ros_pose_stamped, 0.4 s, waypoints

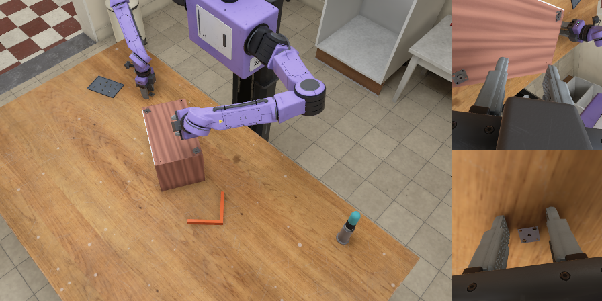R 316 -269 772, 0 0 -100, -87 -49 0, 45. L 470 199 1075, -6 -68 -73, -34 -68 65, 44. Base. Camera 929 951 2122, -39 -44 -81, -74 67 0
right_pose: {position: {x: 0.3160, y: -0.2693, z: 0.7722}, orientation: {x: 0.863, y: -0.505, z: 0.000, w: 0.000}}
right_gripper: {position: 0.0450}
left_pose: {position: {x: 0.4697, y: 0.1986, z: 1.0746}, orientation: {x: 0.915, y: -0.172, z: 0.037, w: 0.364}}
left_gripper: {position: 0.0439}
base: {forward: 0.0000, left: 0.0000, turn_left: 0.000}

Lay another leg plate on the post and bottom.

right_pose: {position: {x: 0.3160, y: -0.2694, z: 0.7722}, orientation: {x: 0.864, y: -0.504, z: 0.000, w: 0.001}}
right_gripper: {position: 0.0390}
left_pose: {position: {x: 0.4697, y: 0.1987, z: 1.0746}, orientation: {x: 0.915, y: -0.172, z: 0.037, w: 0.364}}
base: {forward: 0.0002, left: 0.0000, turn_left: 0.000}
